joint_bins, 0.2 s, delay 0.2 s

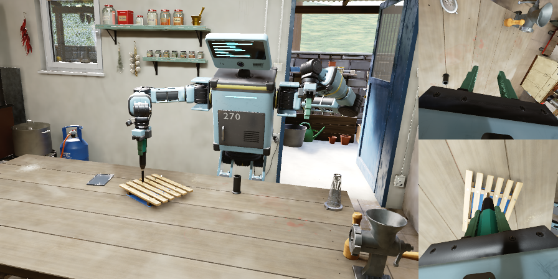R joints 104 68 -91 98 -92 87 123, 466 -427 204, -1 -1 -100, -100 7 1, 29. L joints 107 63 -53 117 -94 107 140, 455 331 442, 42 0 -91, 91 0 42, 44. Torso joints 468. Base. Camera 1877 246 691, -94 -22 -26, -24 97 3

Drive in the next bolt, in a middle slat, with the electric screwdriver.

128 127 128 128 128 128 129 1 128 128 128 127 128 127 127 101 128 128 128 128
